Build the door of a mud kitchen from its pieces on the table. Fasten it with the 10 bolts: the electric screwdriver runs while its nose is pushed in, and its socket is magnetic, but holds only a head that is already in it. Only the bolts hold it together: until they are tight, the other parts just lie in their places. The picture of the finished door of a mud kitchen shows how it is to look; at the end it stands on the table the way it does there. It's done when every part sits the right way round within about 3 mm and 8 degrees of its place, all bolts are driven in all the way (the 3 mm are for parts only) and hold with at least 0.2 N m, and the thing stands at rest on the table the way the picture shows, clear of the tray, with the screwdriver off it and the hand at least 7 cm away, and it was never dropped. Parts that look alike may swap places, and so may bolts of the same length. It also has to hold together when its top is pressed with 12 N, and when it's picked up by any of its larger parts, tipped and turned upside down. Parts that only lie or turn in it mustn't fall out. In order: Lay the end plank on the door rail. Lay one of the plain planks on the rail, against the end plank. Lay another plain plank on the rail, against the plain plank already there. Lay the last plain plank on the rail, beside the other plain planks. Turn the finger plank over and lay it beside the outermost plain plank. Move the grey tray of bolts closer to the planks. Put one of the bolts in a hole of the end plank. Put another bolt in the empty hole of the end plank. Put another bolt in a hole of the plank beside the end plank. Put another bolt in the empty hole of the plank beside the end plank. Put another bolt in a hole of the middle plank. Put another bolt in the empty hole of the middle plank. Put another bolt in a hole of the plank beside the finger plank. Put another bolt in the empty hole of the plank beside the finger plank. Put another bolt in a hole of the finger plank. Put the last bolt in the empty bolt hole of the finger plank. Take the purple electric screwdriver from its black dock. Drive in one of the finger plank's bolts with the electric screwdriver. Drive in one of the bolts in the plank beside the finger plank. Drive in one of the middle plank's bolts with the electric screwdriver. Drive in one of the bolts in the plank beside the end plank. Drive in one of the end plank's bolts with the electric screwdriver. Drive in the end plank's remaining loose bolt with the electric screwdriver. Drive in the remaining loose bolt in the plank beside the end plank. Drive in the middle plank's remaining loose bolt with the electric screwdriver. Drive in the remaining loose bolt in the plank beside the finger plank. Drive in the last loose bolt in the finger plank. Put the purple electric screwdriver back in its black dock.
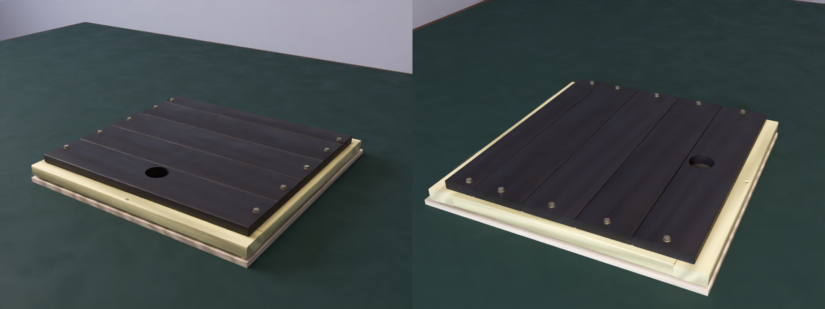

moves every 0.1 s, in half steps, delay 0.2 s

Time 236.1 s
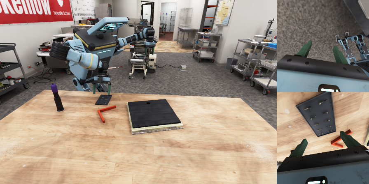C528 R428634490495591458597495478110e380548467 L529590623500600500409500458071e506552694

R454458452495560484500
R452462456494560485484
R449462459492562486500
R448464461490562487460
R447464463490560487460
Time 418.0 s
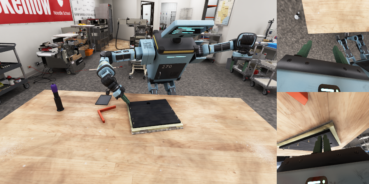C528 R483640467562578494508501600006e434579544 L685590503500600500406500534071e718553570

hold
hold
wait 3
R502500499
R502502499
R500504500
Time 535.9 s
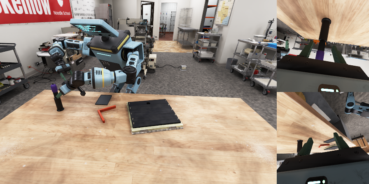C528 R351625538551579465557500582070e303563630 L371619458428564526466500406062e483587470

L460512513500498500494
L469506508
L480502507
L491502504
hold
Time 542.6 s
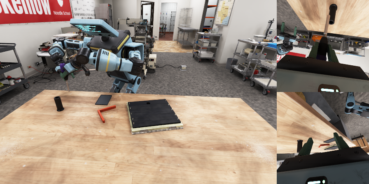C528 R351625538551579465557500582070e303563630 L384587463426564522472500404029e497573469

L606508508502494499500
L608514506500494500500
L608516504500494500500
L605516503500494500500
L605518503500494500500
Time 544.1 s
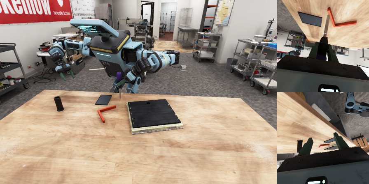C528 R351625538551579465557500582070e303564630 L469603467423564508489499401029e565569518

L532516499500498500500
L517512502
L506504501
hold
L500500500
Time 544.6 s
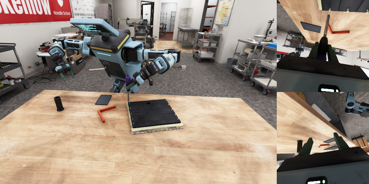C528 R351625538551579465557500582070e303563630 L480609468423564507491500400029e569568526

hold
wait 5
L500500500
L503504500
L506508501
L506508501
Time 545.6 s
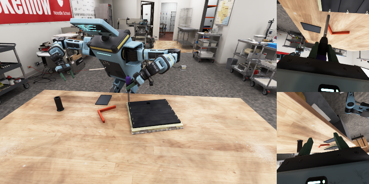C528 R351625538551579465557500582070e303563630 L481610468424564507491500400029e569568526

L503508500
L503508500
L502508499
L502508499
L500506500
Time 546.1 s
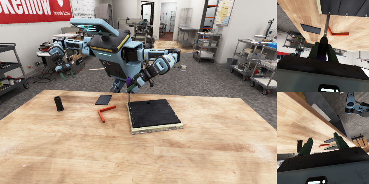C528 R351625538551579465557500582070e303563630 L482612468424564507491500400029e569568527

L500498500
L500498500
hold
hold
hold
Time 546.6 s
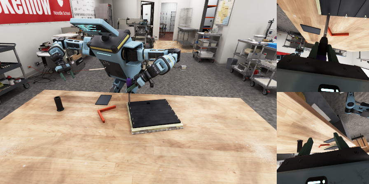C528 R351625538551579465557500582070e303563630 L482613467424564507492500400029e569568526

hold
hold
L500496503
hold
L501500502
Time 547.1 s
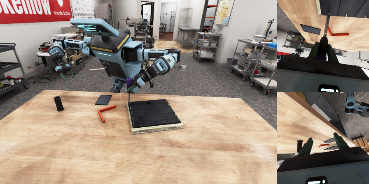C528 R351625538551579465557500582070e303563630 L482613468424564507491500400029e569568526

L500502500
L500504500
L500506500
L500498500
hold
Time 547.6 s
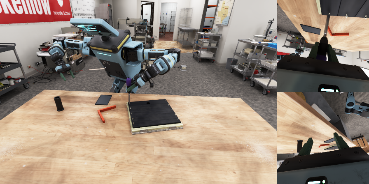C528 R351625538551579465557500582070e303563630 L482613468423564506492500400029e569568527

hold
hold
hold
hold
hold
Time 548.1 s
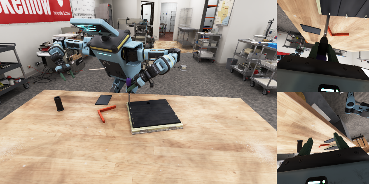C528 R351625538551579465557500582070e303563630 L482613468424564507491500400029e569568526

L501502502
L501506502
L501510502
L500512500
hold
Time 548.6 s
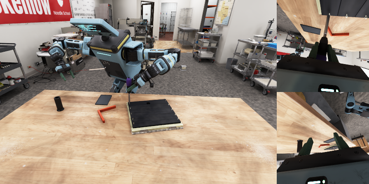C528 R351625538551579465557500582070e303563630 L482613468423564506491500400029e569568527

hold
hold
L497508500
hold
L498508501
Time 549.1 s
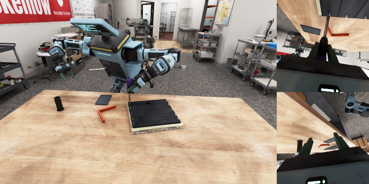C528 R351625538551579465557500582070e303563630 L482614468424564506492500400029e569568527

L498510501
hold
hold
hold
hold
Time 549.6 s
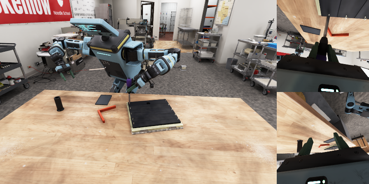C528 R351625538551579465557500582070e303563630 L482614468423564506492499400029e569568527

hold
L498508501
hold
L500508503
hold
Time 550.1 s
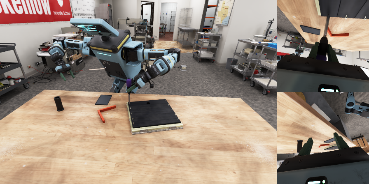C528 R351625538551579465557500582070e303563630 L482614468423564506492499400029e569568527

hold
hold
Le471376474
L498508501
hold
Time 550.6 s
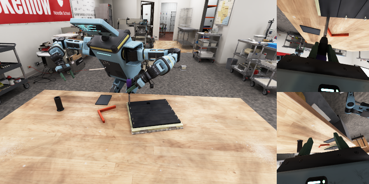C528 R351625538551579465557500582070e303563630 L482615468423564506492499400029e569568527

hold
hold
L500508503
hold
hold
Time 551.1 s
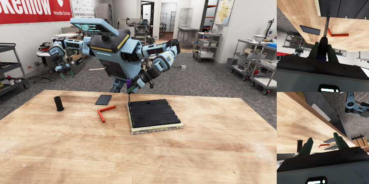C528 R351625538551579465557500582070e303562630 L482615468424564506492499400029e565552524

hold
hold
hold
hold
L500508503
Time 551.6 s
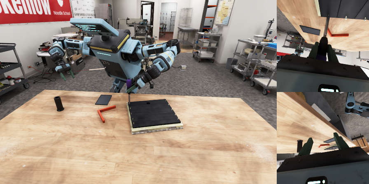C528 R351625538551579465557500582070e303562630 L482615468423564506492499400029e565552524

L500510503
hold
hold
hold
L500510503
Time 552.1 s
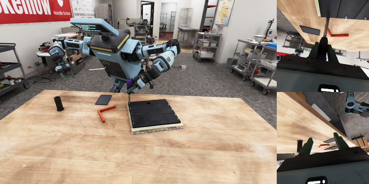C528 R351625538551579465557500582070e303562630 L482615468423564506492499400029e565552524

hold
hold
hold
hold
L498510501
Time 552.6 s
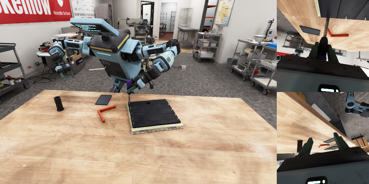C528 R351625538551579465557500582070e303562630 L482616468423564506492499400029e565552524

hold
hold
L500508503
hold
hold
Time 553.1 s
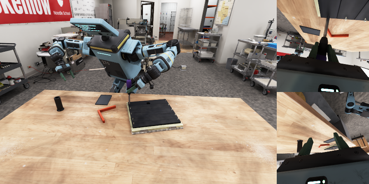C528 R351625538551579465557500582070e303562630 L482616468423564506492499400029e565552523

hold
L500510503
hold
hold
hold
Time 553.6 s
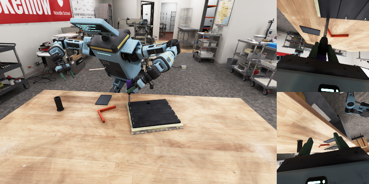C528 R351625538551579465557500582070e303562630 L482616468423564506492499400029e565552524

hold
hold
hold
hold
hold
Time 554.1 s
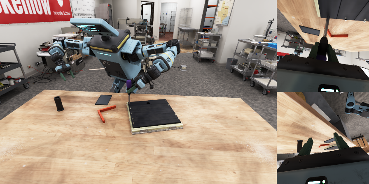C528 R351625538551579465557500582070e303562630 L482616468423564505493499400029e565552524

hold
hold
hold
L500510503
Le490480490
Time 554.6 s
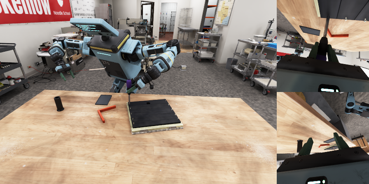C528 R351625538551579465557500582070e303562630 L482616468423564506492499400029e565552524

hold
hold
hold
hold
hold
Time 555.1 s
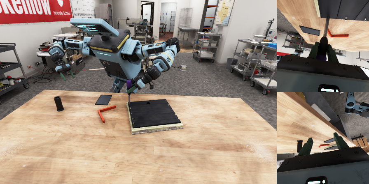C528 R351625538551579465557500582070e303563630 L482616468423564506492499400029e564550523

hold
hold
hold
hold
hold
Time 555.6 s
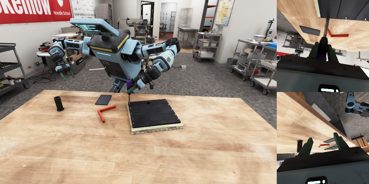C528 R351625538551579465557500582070e303562630 L482616468423564506492499400029e564550523

hold
hold
hold
hold
hold
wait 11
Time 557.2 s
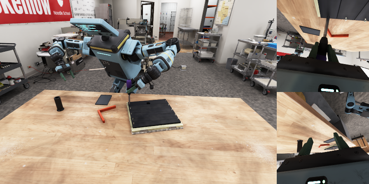C528 R351625538551579465557500582070e303562630 L482616468423564506492499400029e564550523

hold
L500508503
L500506503
L500502503
L500496503
L500492503
L500486503
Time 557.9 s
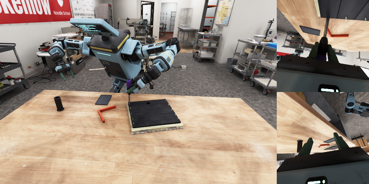C528 R351625538551579465557500582070e303563630 L482616468423564506492499400029e564549523

L500476500
L500472497
L502478486
L507482472
L508486461
